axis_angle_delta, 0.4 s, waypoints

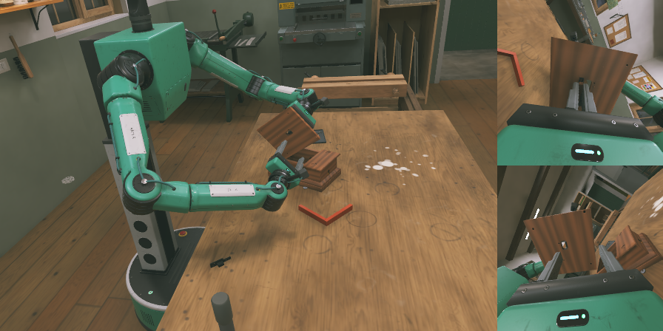R 588 -182 220, 18 96 20, 64 4 -76, 73. L 584 -98 256, -18 -96 -20, -63 -4 78, 7. Base. Camera 738 -1306 801, -23 85 -48, 97 21 -10

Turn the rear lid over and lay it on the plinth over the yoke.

right position: -3.1 -2.1 -0.9; rotation: -0.98 0.18 0.00 20.9
left position: -1.7 1.9 -2.2; rotation: 0.99 0.05 0.10 17.3; gripper: 0.0
base: 0.0 0.0 0.0
